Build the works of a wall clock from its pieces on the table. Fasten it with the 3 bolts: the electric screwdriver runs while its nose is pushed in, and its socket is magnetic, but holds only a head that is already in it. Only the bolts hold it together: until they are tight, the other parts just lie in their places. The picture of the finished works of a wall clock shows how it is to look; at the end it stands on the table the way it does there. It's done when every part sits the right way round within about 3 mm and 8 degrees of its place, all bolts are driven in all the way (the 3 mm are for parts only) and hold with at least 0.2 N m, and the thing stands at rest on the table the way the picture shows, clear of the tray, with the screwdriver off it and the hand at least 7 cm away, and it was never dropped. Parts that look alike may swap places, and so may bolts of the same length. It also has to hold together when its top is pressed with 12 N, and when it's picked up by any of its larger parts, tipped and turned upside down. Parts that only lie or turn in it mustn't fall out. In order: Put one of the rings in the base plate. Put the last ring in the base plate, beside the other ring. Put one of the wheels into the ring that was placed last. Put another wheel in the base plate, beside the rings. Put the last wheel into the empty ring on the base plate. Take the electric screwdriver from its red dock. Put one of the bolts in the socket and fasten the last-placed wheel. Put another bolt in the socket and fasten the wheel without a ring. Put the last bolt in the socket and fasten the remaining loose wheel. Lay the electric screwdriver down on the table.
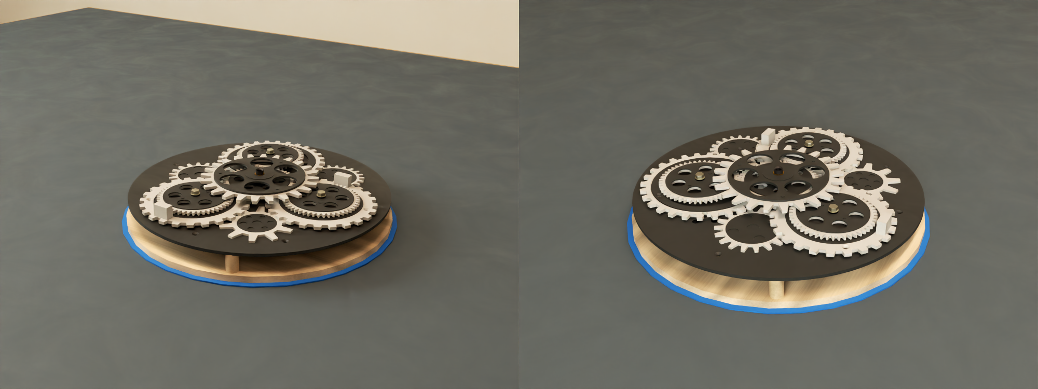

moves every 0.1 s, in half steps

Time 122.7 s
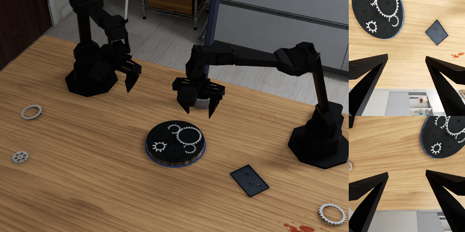C543 R459746547500600501591501459066 L522746513501600500591499458066

R498486501496500498500 L503482500498500504500
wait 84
L504482499499500506488
L508472494497500510500
L515464483497498512489
L526470459
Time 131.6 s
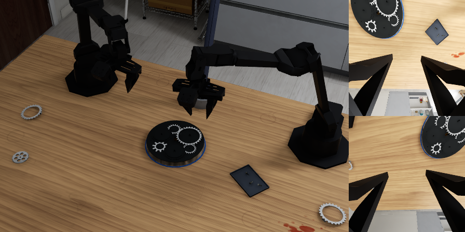C543 R459746547500600501591501459066 L522747512501600500591499458050

L539480433497494512500
L550492409497494512500
L559502394496490511500
L571506387497490510500
L578508386497490510500
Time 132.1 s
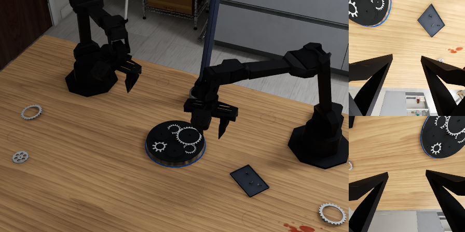C543 R459746547500600501591501459066 L530751496500600500592501462050

L586508390497490510500
L593510398496490511500
L597512407496488511500
L602516413496488511500
L609518418495488509500
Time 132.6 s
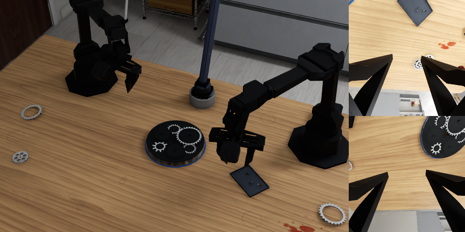C543 R459746547500600501591501459066 L548761474498600502595503468050

L615520423495488509500
L620520430495488509500
L623522435493488508500
L626526443493488508500
L625530451493488508500
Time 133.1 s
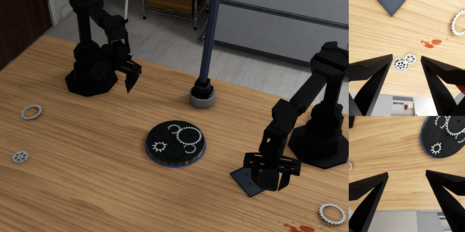C543 R459746547500600501591501459066 L571771461496600502597504474050

L625528461493486508500
L626526471492486506500
L626526481492486506500
L628526490492486506500
L628528500491486505500
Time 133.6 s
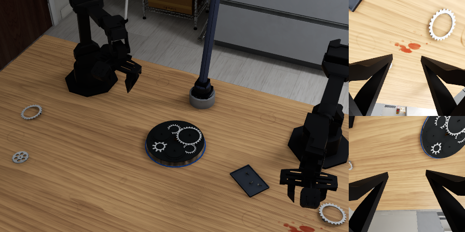C543 R459746547500600501591501459066 L596781456494600502598506482050

L629528507491486505500
L623530517491486505500
L614534521493486503500
L593544523496488501500
L570550521498490501500
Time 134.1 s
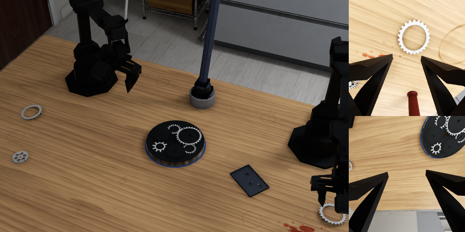C543 R459746547500600501591501459066 L618792460493600502599507490050

L544542513
L525530506498496501500
hold
L503510500500498500500
hold
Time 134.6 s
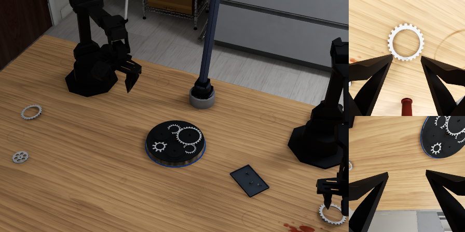C543 R459746547500600501591501459066 L622796461492600501599508492050

hold
hold
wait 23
L500500497500500500488
L496496498496504501500
L490488500490514503482
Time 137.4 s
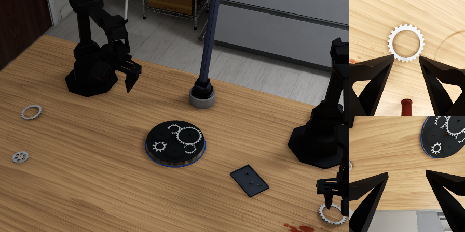C543 R459746547500600501591501459066 L622797462492600501599508492039

L481494508485532507500
L471502518480550511500
L466510527476562512500
L464518532476568512500
L468526531479560509500
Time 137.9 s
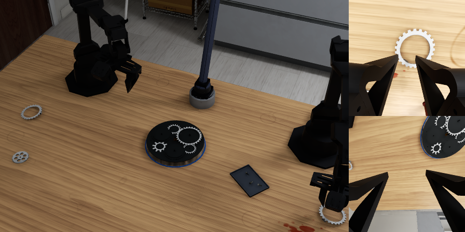C543 R459746547500600501591501459066 L617801466486599497591512459030

L477534529488544507500
L486532521493526503500
L493524511
L497518505
L500512503
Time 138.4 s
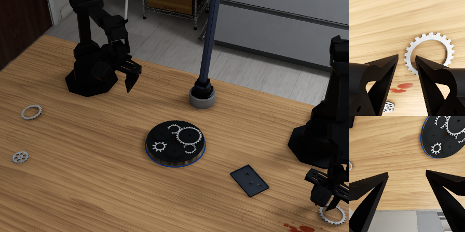C543 R459746547500600501591501459066 L614807470483598495580511441030

L499504498
L498496491496500501476
L497492490
hold
hold
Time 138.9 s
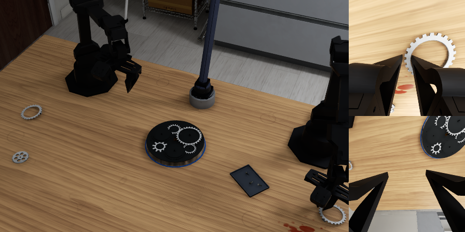C543 R459746547500600501591501459066 L614807470482598495580511441016

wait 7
L497490490
L498488488493500501500
L498478488
L497466487491500502500
L496448485
L496428485491502502500
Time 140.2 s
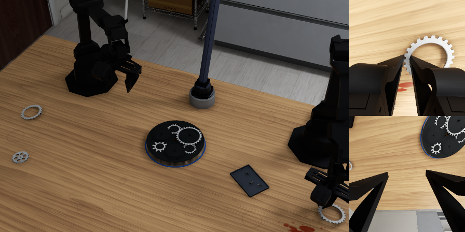C543 R459746547500600501591501459066 L614805470482598495580512441010

L498428484
L497440487
hold
hold
hold
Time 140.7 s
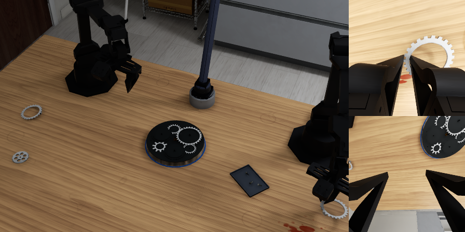C543 R459746547500600501591501459066 L614799470482598495579512440010

L498476488
hold
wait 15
R500484503496500498488 L498480488
R502488503496500495500 L493484488494498502500
R505494503499498493474 L483492488499494506500
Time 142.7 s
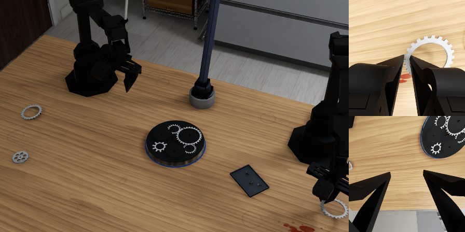C543 R459746547500600501591501459057 L614798470482598495579512440010

R515506506503496485500 L460492486504488512500
R529520510509494473500 L434484481508478519500
R543530512514492463500 L404474479512472528500
R555534515517494453500 L380464475515466534500
R562532514519496447500 L364458478518464539500
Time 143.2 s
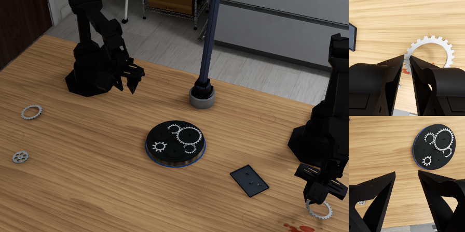C543 R465751549517598509592488462040 L602796468470595497585526454010

R566532512519500444500 L357454484521464539500
R563526506518504442500 L353450489526464538500
R561518503518508442500 L353448492528466539500
R556508496518514442500 L351444496531470539500
R551502490515518442500 L350440502533472538500
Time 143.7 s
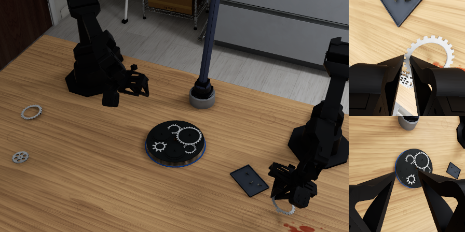C543 R479756551555581520579457456040 L572787466445583504582555487010

R546498484513522443500 L353434508537474537500
R540494476512526444500 L359428513539476536500
R532492469512530447500 L364424519542480536500
R523488461511534450500 L366426525544482536500
R515486455510538451500 L364430532549482535500
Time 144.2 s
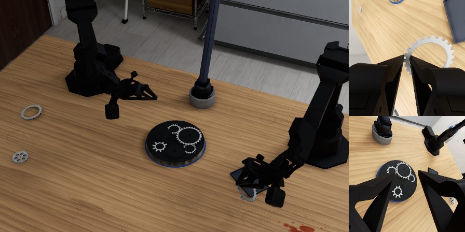C543 R486756546583555514551438440040 L546775470426566515567572519010

R509486447509540454500 L363436537550484534500
R499488442509544457500 L363440543555486533500
R490490439510546458500 L365440549557488533500
R479494435510548461500 L364438555562488533500
R469498430510550464500 L365438559565490530500
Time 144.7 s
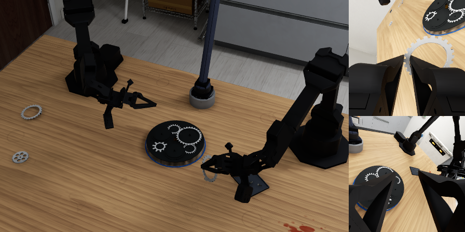C543 R485755535595529491513433427040 L520766479413541528549568554010

R461502429512552467500 L365440562569490529500
R453508428512554470500 L368442562574492528500
R445512431514554473500 L373446565577494526500
R441516432514552476500 L382448566578496524500
R449514436512546480500 L393450568577498523500
